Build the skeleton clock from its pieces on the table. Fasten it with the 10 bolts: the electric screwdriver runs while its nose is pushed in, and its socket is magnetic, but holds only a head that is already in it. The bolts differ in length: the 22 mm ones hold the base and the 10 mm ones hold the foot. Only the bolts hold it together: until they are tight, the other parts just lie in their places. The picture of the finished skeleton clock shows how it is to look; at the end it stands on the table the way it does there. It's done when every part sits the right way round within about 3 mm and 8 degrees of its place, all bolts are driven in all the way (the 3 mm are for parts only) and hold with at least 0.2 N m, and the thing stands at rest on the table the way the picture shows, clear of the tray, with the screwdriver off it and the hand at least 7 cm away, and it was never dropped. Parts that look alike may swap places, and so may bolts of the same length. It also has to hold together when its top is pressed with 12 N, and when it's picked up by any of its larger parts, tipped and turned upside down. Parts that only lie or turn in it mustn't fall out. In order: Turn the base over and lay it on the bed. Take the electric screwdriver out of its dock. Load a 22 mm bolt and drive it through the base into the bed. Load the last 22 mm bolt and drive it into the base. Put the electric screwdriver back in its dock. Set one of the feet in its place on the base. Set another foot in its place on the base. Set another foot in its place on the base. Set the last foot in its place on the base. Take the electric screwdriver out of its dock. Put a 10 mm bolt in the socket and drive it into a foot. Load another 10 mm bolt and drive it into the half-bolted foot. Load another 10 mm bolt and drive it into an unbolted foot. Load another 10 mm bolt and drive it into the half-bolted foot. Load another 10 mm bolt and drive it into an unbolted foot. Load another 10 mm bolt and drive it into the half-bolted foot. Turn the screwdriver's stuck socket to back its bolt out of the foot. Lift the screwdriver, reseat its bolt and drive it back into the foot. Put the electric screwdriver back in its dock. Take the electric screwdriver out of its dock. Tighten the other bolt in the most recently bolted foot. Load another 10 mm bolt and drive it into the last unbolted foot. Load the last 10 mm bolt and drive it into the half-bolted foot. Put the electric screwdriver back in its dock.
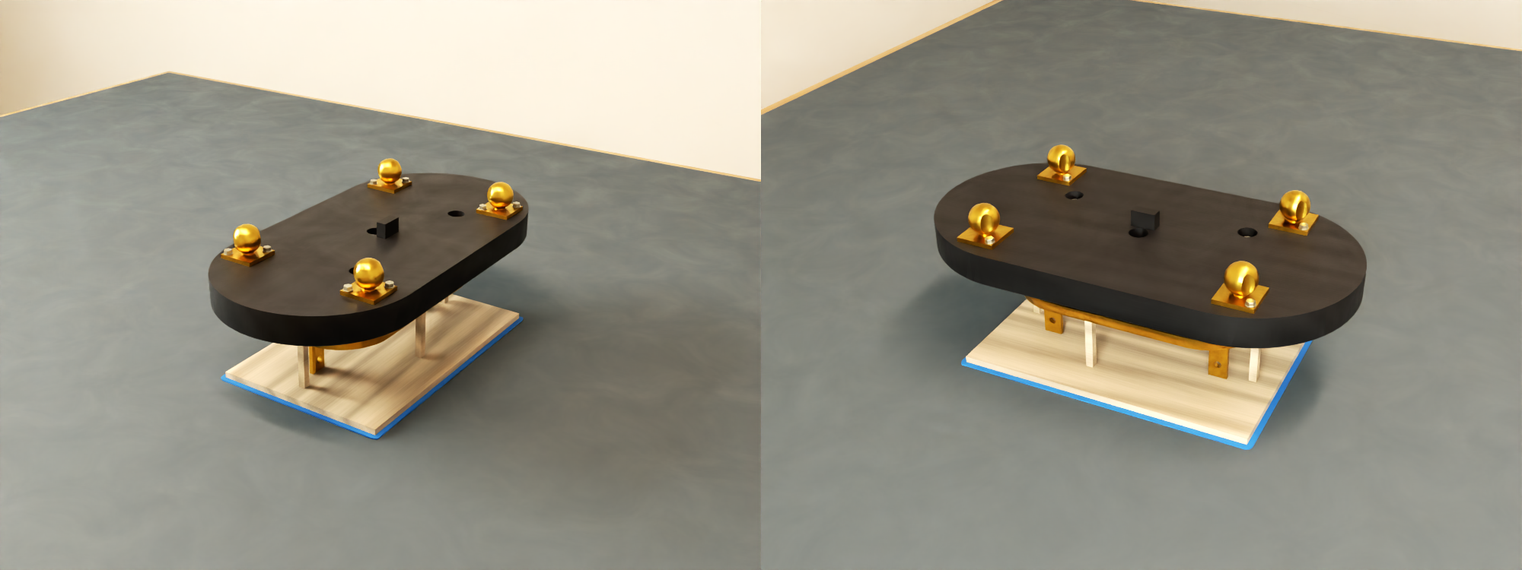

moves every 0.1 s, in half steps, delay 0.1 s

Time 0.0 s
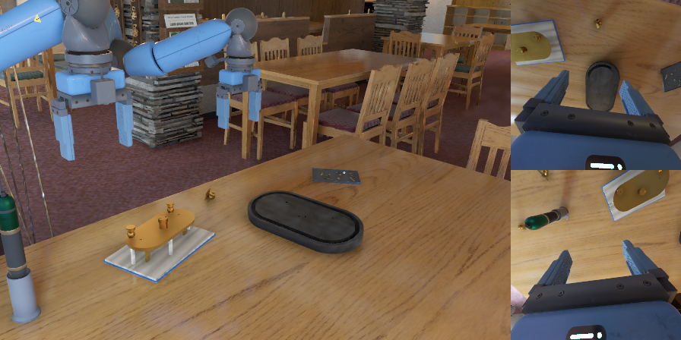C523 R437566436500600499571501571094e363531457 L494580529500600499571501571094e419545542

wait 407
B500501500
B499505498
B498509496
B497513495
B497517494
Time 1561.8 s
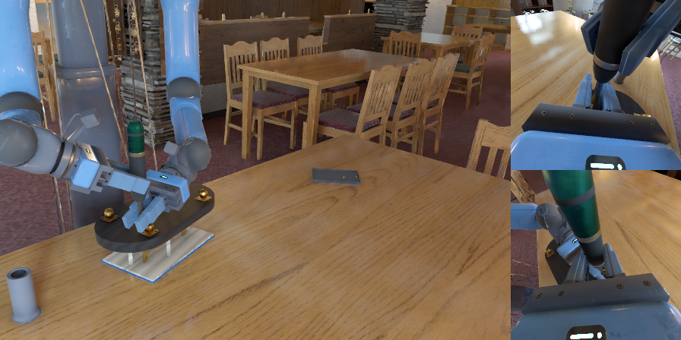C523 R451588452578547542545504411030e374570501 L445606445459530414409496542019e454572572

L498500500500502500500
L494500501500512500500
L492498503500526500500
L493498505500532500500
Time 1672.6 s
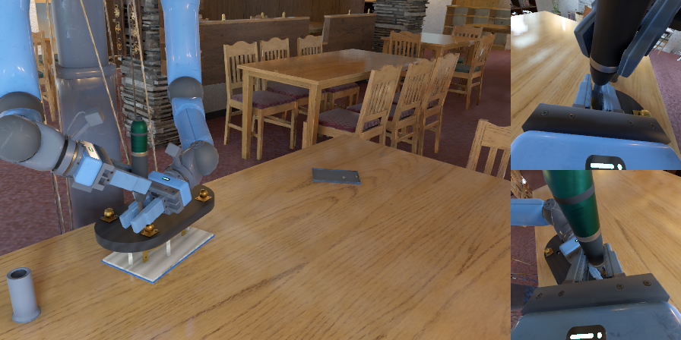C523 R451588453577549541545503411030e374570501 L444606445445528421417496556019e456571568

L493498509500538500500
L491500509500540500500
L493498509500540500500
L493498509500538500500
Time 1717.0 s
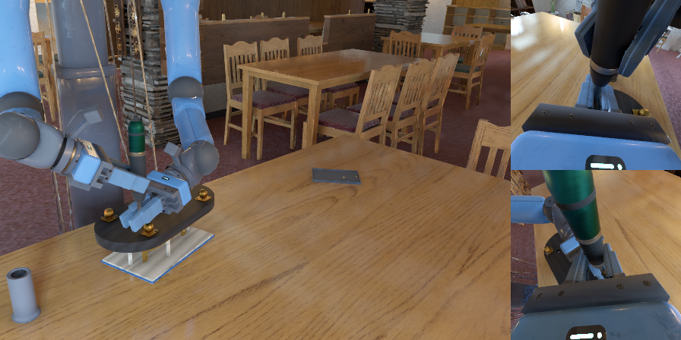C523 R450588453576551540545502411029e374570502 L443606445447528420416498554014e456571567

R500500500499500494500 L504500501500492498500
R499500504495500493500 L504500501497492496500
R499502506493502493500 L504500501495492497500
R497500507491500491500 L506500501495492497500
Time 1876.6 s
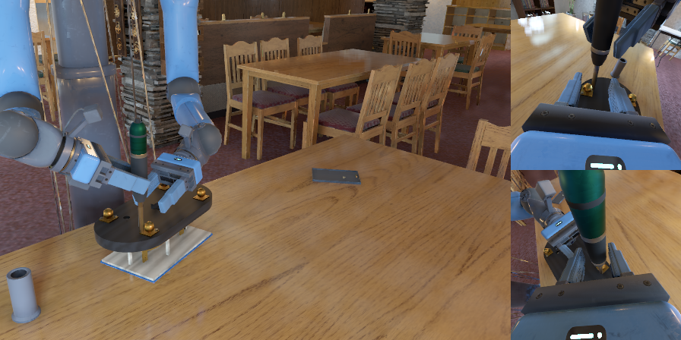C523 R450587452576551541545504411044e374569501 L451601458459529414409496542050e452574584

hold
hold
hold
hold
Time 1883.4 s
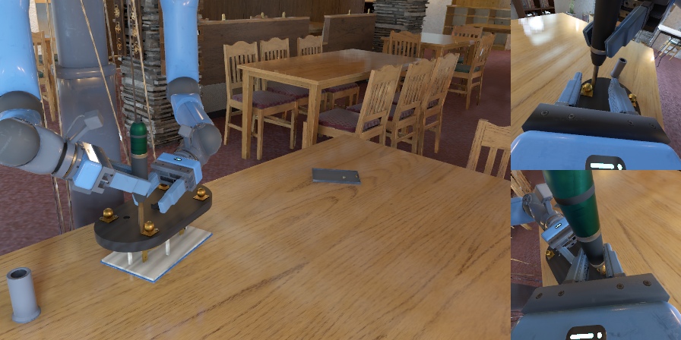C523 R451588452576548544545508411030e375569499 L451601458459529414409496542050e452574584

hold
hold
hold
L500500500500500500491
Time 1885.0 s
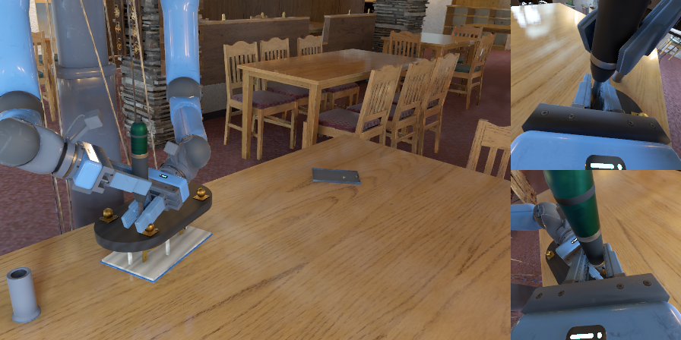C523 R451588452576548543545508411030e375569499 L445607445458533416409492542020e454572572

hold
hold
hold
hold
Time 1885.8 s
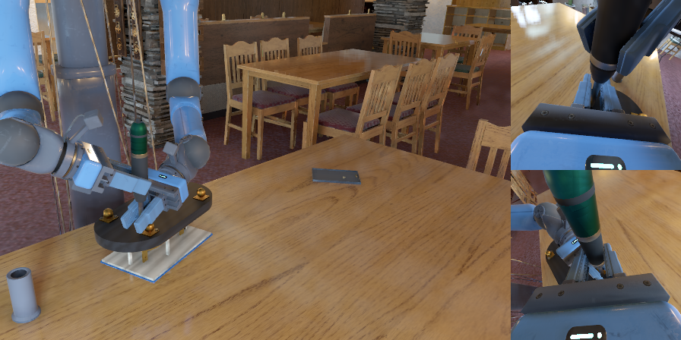C523 R451588452576548543545508411030e375569499 L445607445458533416409492541020e454572572

hold
hold
hold
hold
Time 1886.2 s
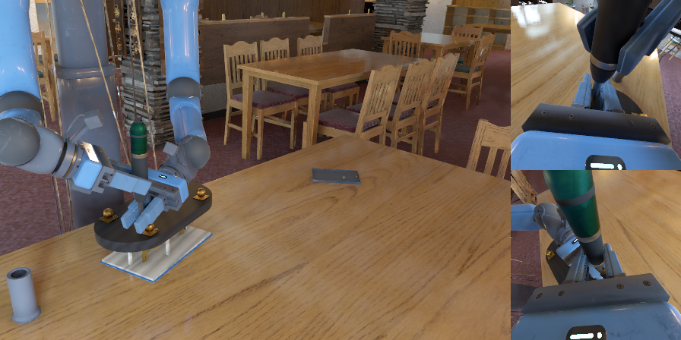C523 R451588452576548544545508411030e375569499 L445607445458533416409492541020e454572572

hold
hold
hold
hold
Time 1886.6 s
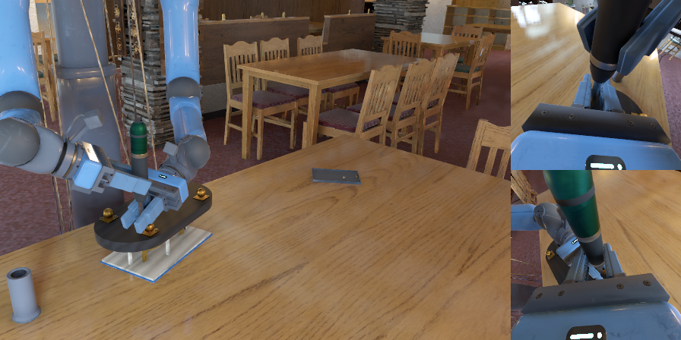C523 R451588452576548544545508411030e375569499 L445607445458533416409492541020e454572572

hold
hold
hold
L500500502500502500503
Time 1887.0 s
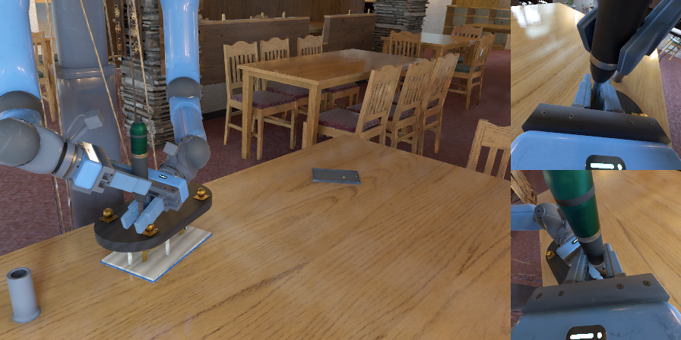C523 R451588452576548544545508411030e375569499 L445607445458533416409492541020e454572572

L498500502500510500500
R500500502 L494500503500522502500
L492498503498530502500
R500500502 L493498505498532502503
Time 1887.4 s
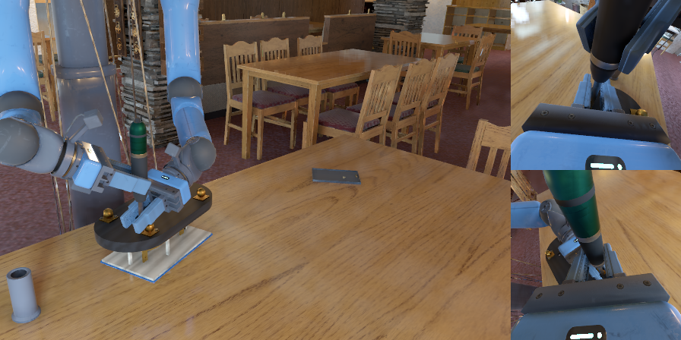C523 R451588452576548543545508411030e375569499 L444607446449533421415491551023e455572569

R500498502500500500500 L493500507498532502496
L493500509498532502500
L493498507500532502500
R500498502502500500500 L493498507500532502506
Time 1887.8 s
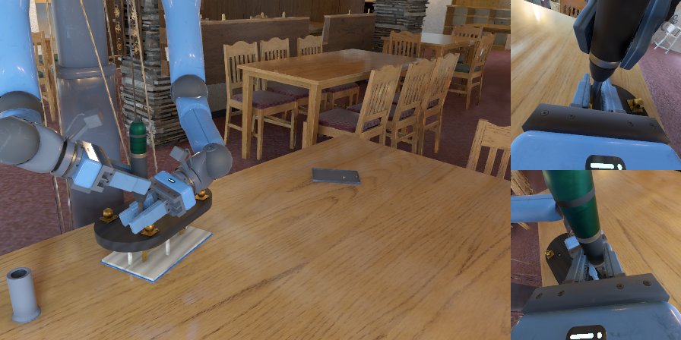C523 R451588452576548543545507411030e375569500 L442607447431531435430491570023e460569560

L493498507498534502500
L495498509498532502500
R500500502 L495498509500532502500
L496498511500532500500
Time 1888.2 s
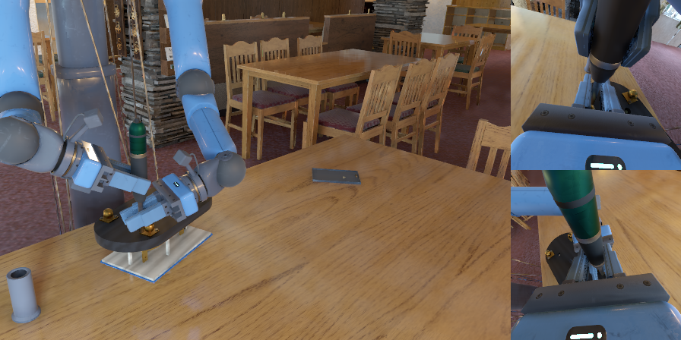C523 R451588452576549543545508411030e375569500 L441607449416529453449491585020e465563549

L497496507498522500500
L499498504
L498500502500502500500
L500500502502500500480
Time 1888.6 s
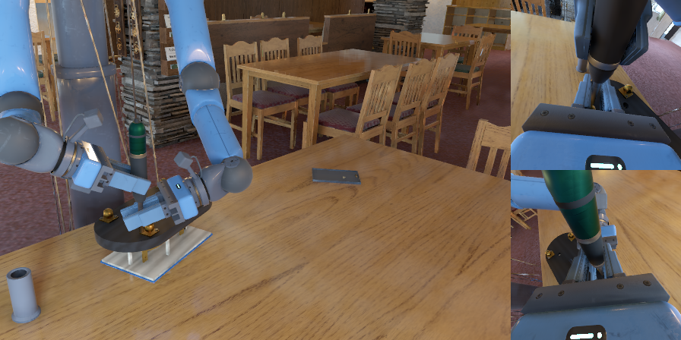C523 R451588452576548543545508411030e375569499 L441606450411528464461492591020e469557539

hold
L500500502500500500500
hold
hold
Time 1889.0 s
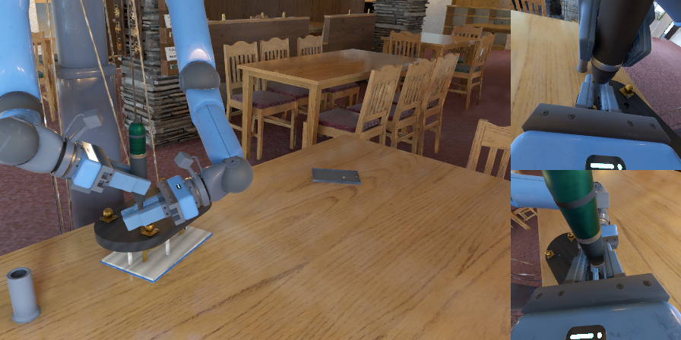C523 R451588452576548543545508411030e375569500 L441606449411528464461492592014e469556538

hold
L499500506
hold
hold
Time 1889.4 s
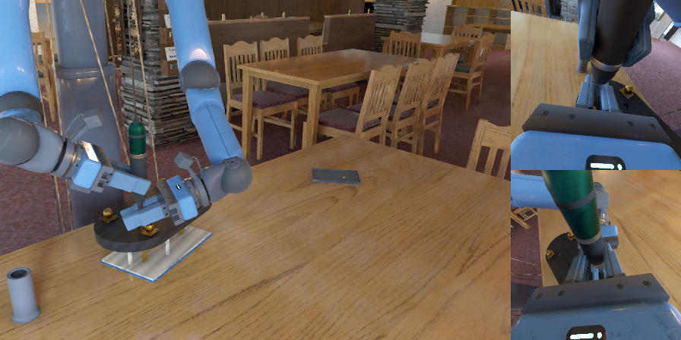C523 R451588452576549543545508411030e375569499 L441606449411527464461491592014e469556538

hold
hold
hold
hold
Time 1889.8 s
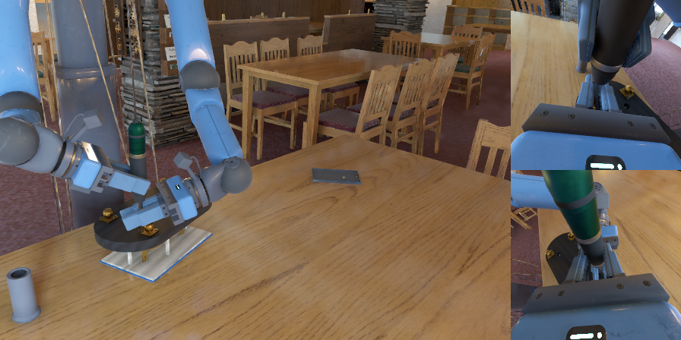C523 R451588452576548543545508411030e375569500 L441606449411528464461492592014e469556538

hold
L503500506500498500500
R502498502500500500500 L505500503500490500500
R503498504498500502500 L507500503500484500500
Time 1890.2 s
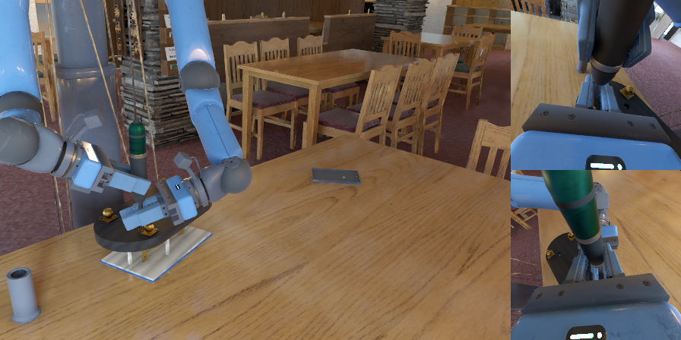C523 R451588452576549544546509411030e375569499 L441606449411527463460491591014e469556538

R503500504 L506500501500482500500
R503500504498502500500 L506500501500482500500
R503498504498502500500 L507498503498482502500
R503498504498500500500 L509498503498480502500
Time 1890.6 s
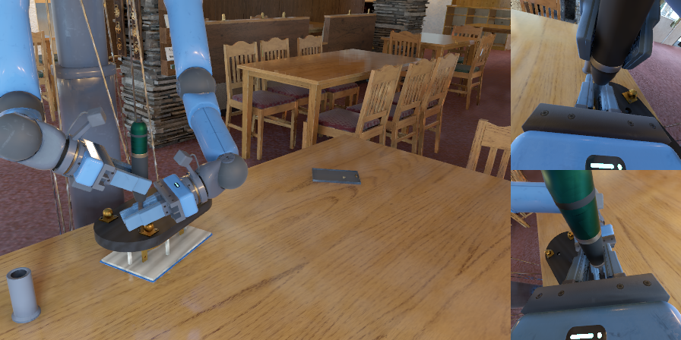C523 R451588452575551542545508411030e375569500 L441606448416527452449492585014e466562546

R503498504 L507500503500482502500
L507500503502482500500
L506500501502482500500
L506500501502480500500
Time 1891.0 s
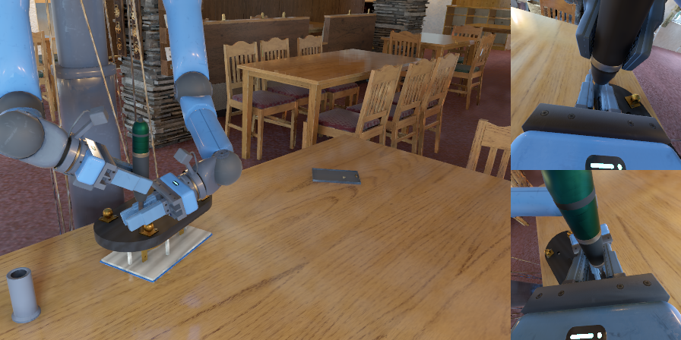C523 R452588453574552542545507411030e375569500 L442606448423527442438491578014e463566553

L506500501502480500500
L506500501502482500500
L504500501502482500500
L504500501502480500500
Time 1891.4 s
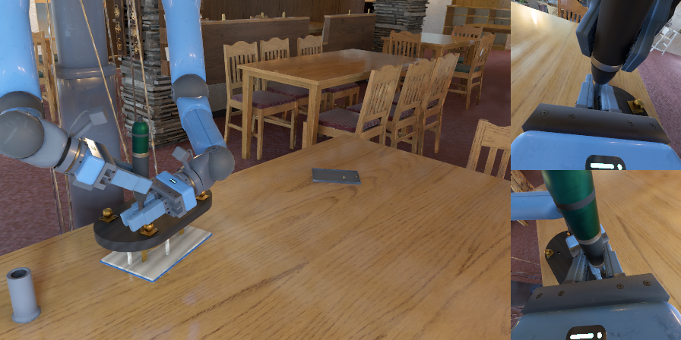C523 R451588453574552542546507411030e375569500 L443606447432528432428491569014e460569559

L504500501502482500500
L504502501502484500500
L506502501502482500500
L506500501504482501500
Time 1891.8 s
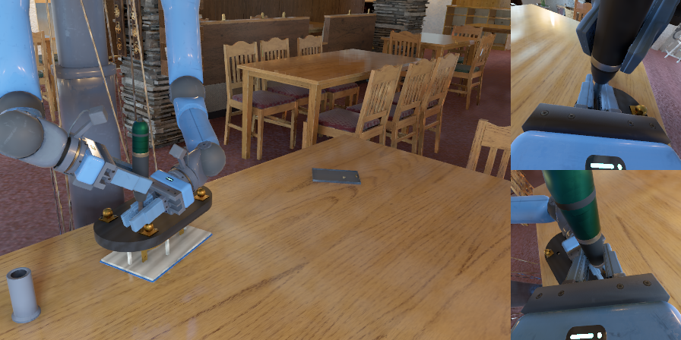C523 R451588453575552542545507411030e375569500 L444606446442529424419492558014e458571565

L506502501502482502500
L506502501502482500500
L506502501502482500500
L507502503502484500500
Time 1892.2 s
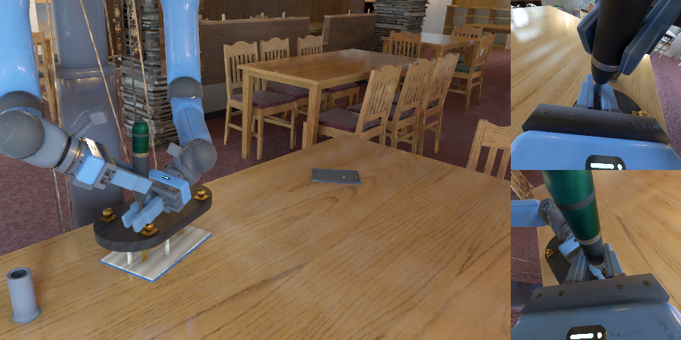C523 R452588453574552542545507411030e375569500 L444606446452530417412491547014e455572570

L505500503502490502500
hold
hold
hold
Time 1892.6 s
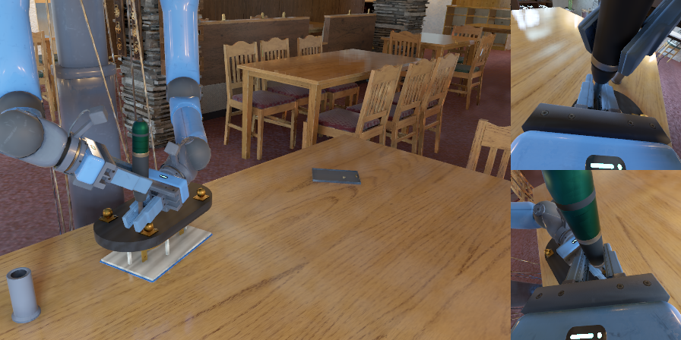C523 R451587453574552542545507411030e375569500 L445606446458531415409491542014e454572572

hold
hold
hold
hold
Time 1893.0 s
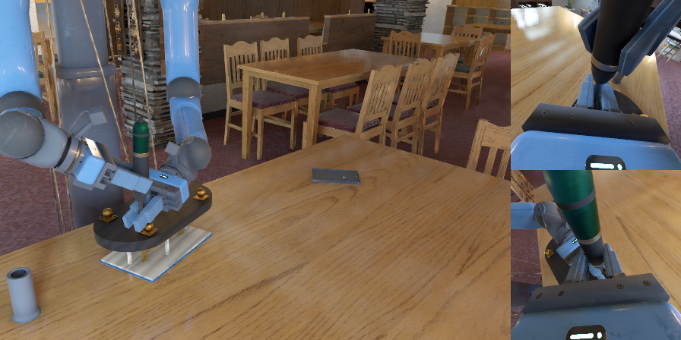C523 R452588453574552542545507411030e375569500 L445606446457531415410491542014e454572572

hold
hold
L500500502500500502500
hold
